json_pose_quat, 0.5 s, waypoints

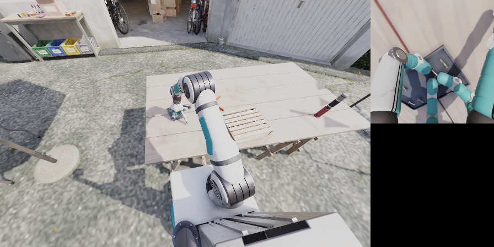R 672 111 769, -1 0 -100, -20 98 0, 18, tips 0 -17 133, 112 -36 129, 10 13 133, -10 14 133, -105 -35 136. Base. Head -11 55. Camera 15 174 1573, 57 -11 -82, -18 -98 0
{"arm": {"position": [0.672, 0.111, 0.769], "rotation": [0.003, 0.101, -0.995, 0.002], "gripper": 0.018, "thumb": [0.000, -0.017, 0.133], "index": [0.112, -0.036, 0.129], "middle": [0.010, 0.013, 0.133], "ring": [-0.010, 0.014, 0.133], "little": [-0.105, -0.035, 0.136]}, "base": [0.000, 0.000, 0.000], "head": [-0.185, 0.954]}

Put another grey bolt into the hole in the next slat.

{"arm": {"position": [0.671, 0.111, 0.760], "gripper": 0.017, "thumb": [0.000, -0.017, 0.132], "index": [0.112, -0.037, 0.129], "middle": [0.009, 0.013, 0.132], "little": [-0.111, -0.036, 0.130]}}
